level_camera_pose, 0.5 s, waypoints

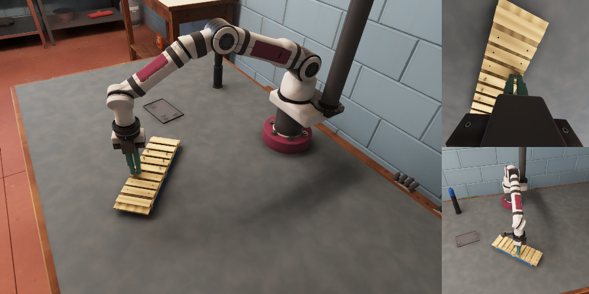R -223 636 619, 0 100 1, -99 0 -13, 6. Camera 685, 3 66 75, 100 -4 0
R444659405500600501401500487006

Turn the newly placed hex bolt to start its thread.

R444660405500600500442500581000
